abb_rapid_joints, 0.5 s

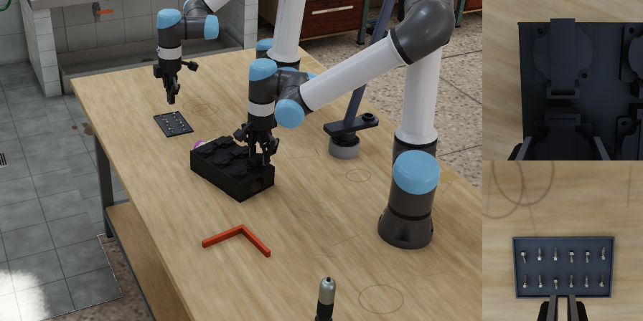R joints -14 -5 132 128 90 -14, 460 -379 871, 2 1 -100, 0 100 1, 8. L joints 36 4 124 128 90 55, 335 52 865, 0 0 -100, 32 -95 0, 49. Camera 1084 1538 1946, -35 -76 -55, -91 41 2
T_ROB_R: MoveAbsJ [-13.9,-5.1,132.2,127.7,89.8,-14.0], vmax, fine, tool0;
T_ROB_R: g_MoveTo 8.3;
T_ROB_L: MoveAbsJ [36.3,4.2,124.0,128.2,90.0,54.7], vmax, fine, tool0;
T_ROB_L: g_MoveTo 49.0;

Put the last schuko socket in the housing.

T_ROB_R: g_MoveTo 9.2;
T_ROB_L: MoveAbsJ [36.3,5.3,124.8,130.1,89.9,54.7], vmax, fine, tool0;
T_ROB_L: g_MoveTo 35.2;
